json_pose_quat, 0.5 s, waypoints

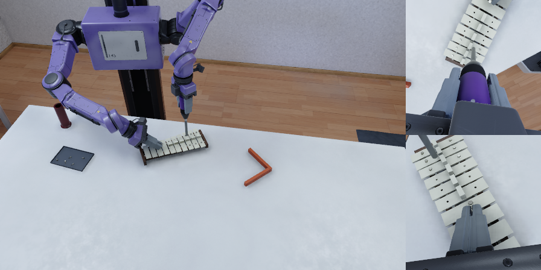R 557 167 48, 0 75 -67, 100 0 1, 2. L 505 282 208, 2 -1 -100, -82 -58 -1, 37. Base. Camera 1466 340 1040, -70 1 -72, 2 100 -1
{"right": {"position": [0.557, 0.167, 0.048], "rotation": [0.286, -0.644, -0.647, -0.291], "gripper": 0.002}, "left": {"position": [0.505, 0.282, 0.208], "rotation": [0.000, 0.888, -0.461, 0.011], "gripper": 0.037}, "base": [0.000, 0.000, 0.000]}

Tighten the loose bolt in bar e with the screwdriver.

{"right": {"position": [0.557, 0.168, 0.044], "rotation": [0.285, -0.645, -0.647, -0.289], "gripper": 0.000}, "left": {"position": [0.489, 0.277, 0.193], "rotation": [0.002, 0.887, -0.461, 0.009], "gripper": 0.027}}
